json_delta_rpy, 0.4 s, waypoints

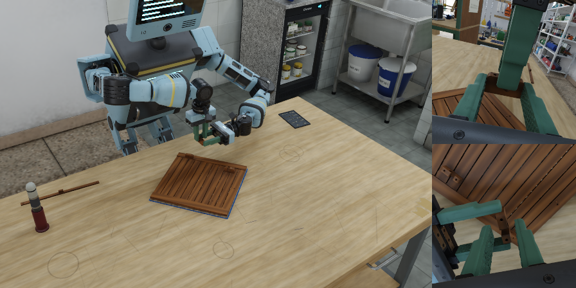R 446 2 189, 0 0 -100, 0 -100 0, 28. L 446 11 167, 0 -100 0, -100 0 0, 43. Base. Camera 1642 -773 1143, -67 48 -57, 57 82 3

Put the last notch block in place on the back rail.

{"right": {"position": {"x": 0.0, "y": -0.1, "z": -13.6}, "rotation": {"roll": 0.0, "pitch": -0.1, "yaw": 0.0}}, "left": {"position": {"x": -0.1, "y": -0.1, "z": 0.1}, "grip": 0.30}, "base": {"forward": -0.2, "left": 0.0, "turn_left": 0.0}}
